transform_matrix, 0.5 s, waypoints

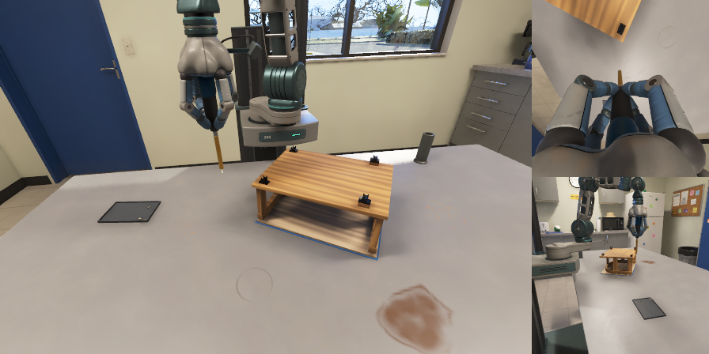R 497 -174 294, 0 -1 -100, 59 -81 1, 16, tips 0 -17 154, 18 0 155, 0 18 155, -17 0 155. Base. Camera 1024 -125 448, -86 10 -51, 14 99 -4
matrix: 0.808 0.589 -0.001 0.497 0.589 -0.808 -0.011 -0.174 -0.007 0.008 -1.000 0.294; gripper: 0.016; thumb: 0.000 -0.017 0.154; index: 0.018 0.000 0.155; middle: 0.000 0.018 0.155; ring: -0.017 0.000 0.155
base: 0.000 0.000 0.000

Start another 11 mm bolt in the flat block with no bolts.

matrix: 0.714 0.700 0.000 0.518 0.700 -0.714 -0.004 -0.094 -0.003 0.003 -1.000 0.289; gripper: 0.001; thumb: 0.001 0.001 0.143; index: -0.012 -0.001 0.134; middle: 0.003 -0.015 0.130; ring: 0.014 -0.001 0.133
